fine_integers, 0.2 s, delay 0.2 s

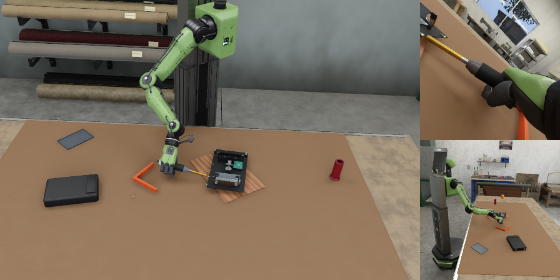R 417 -610 763, 8 -28 -96, 66 -71 26, 0, tips 35 64 103, 20 37 68, 5 37 68, -9 34 61. Base. Camera 1478 -1368 1953, -58 55 -60, 66 75 4
41718,-61004,76258,26589,10156,-330,0,3489,6351,10279,1999,3740,6845,543,3702,6751,-939,3422,6138,0,0,0

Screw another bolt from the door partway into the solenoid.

40986,-59963,75884,27160,9387,-447,0,3410,6471,10244,2106,4424,5824,572,4497,5653,-1048,4366,5375,6,0,1
